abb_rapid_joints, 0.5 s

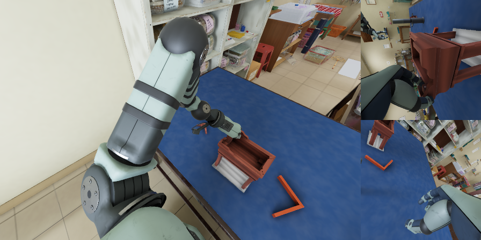R joints 141 47 -10 49 -35 -72 -53, 524 -501 1082, 0 1 -100, 71 71 0, 26, tips 13 13 105, 12 66 106, 5 36 62, -8 34 55. L joints 137 7 -22 120 -61 11 -118, 515 179 958, 70 -1 -72, -3 100 -4, 14, tips 12 -21 105, 13 -57 106, 6 -38 53, -9 -37 47. Torso joints 706. Base. Head 48 48. Camera 107 57 1438, 44 50 -74, 75 -67 0
T_ROB_R: MoveAbsJ [140.7,47.0,-10.1,49.4,-35.1,-71.6,-52.8], vmax, fine, tool0;
T_ROB_R: g_MoveTo 26.0;
T_ROB_R: Set_thumb [12.8,12.7,104.5];
T_ROB_R: Set_index [12.3,66.2,105.7];
T_ROB_R: Set_middle [5.5,36.5,62.2];
T_ROB_R: Set_ring [-8.3,34.0,55.3];
T_ROB_L: MoveAbsJ [136.7,7.3,-22.4,119.5,-61.3,10.5,-117.5], vmax, fine, tool0;
T_ROB_L: g_MoveTo 14.0;
T_ROB_L: Set_thumb [11.7,-20.6,104.5];
T_ROB_L: Set_index [12.6,-56.7,105.5];
T_ROB_L: Set_middle [5.6,-37.6,52.8];
T_ROB_L: Set_ring [-8.9,-36.5,47.2];
Set_torso [706.4];
Set_base [0.0,0.0,0.0];
Set_head [48.2,48.0];

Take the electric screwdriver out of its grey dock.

T_ROB_R: g_MoveTo 26.4;
T_ROB_R: Set_thumb [12.6,12.4,104.5];
T_ROB_R: Set_index [12.3,65.7,105.7];
T_ROB_R: Set_middle [5.5,36.5,62.4];
T_ROB_R: Set_ring [-8.3,34.0,55.4];
T_ROB_L: g_MoveTo 26.8;
T_ROB_L: Set_thumb [12.6,-12.1,104.6];
T_ROB_L: Set_index [13.4,-66.2,105.6];
T_ROB_L: Set_middle [5.6,-37.6,57.8];
T_ROB_L: Set_ring [-8.9,-34.5,52.2];
Set_base [0.1,0.1,0.0];
Set_head [48.1,48.0];
